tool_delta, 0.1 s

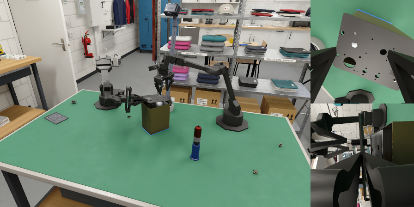R -66 518 1068, 96 12 25, -10 99 -7, 2. L 50 483 1119, -7 100 7, -64 1 -77, 66. Camera 1507, 0 45 89, 100 0 0

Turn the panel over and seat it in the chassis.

R496501500500502500498 L500500500500500500499
